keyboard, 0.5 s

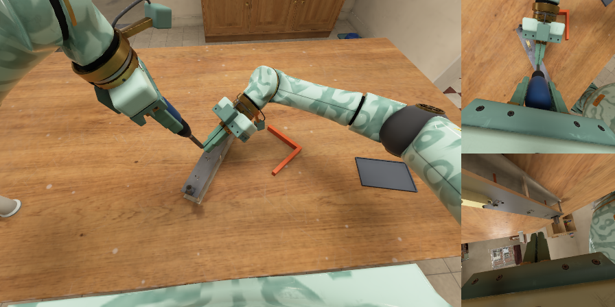R -58 407 283, -70 52 -49, 57 0 -82, 2. L -110 262 246, 28 94 20, 50 3 -87, 37. Base. Camera 514, 0 84 54, 100 0 0

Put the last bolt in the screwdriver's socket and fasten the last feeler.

R> a1 r4 s1 x2 L> k2 q5 l1 x10
